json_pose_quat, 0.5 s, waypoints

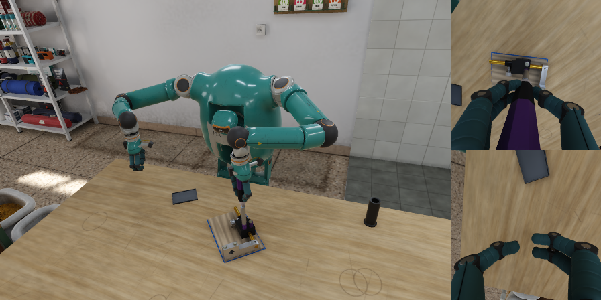R 369 -331 161, 0 0 -100, 94 34 0, 17, tips 0 -18 130, 12 16 130, -12 16 130. L 471 192 211, -2 0 -100, 71 70 -1, 16, tips 0 16 145, 12 -15 146, -12 -19 146. Base. Camera 1220 502 906, -77 -37 -53, -38 92 -9
{"right": {"position": [0.369, -0.331, 0.161], "rotation": [0.000, 0.575, 0.818, 0.001], "gripper": 0.017, "thumb": [0.000, -0.018, 0.130], "index": [0.012, 0.016, 0.130], "middle": [-0.012, 0.016, 0.130]}, "left": {"position": [0.471, 0.192, 0.211], "rotation": [0.006, -0.385, -0.923, 0.004], "gripper": 0.016, "thumb": [0.000, 0.016, 0.145], "index": [0.012, -0.015, 0.146], "middle": [-0.012, -0.019, 0.146]}, "base": [0.000, 0.000, 0.000]}

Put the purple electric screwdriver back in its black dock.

{"right": {"position": [0.370, -0.331, 0.161]}, "left": {"position": [0.470, 0.192, 0.207], "rotation": [0.008, -0.385, -0.923, 0.005], "gripper": 0.001, "thumb": [0.000, -0.013, 0.130], "index": [0.012, 0.009, 0.135], "middle": [-0.012, 0.005, 0.136]}}
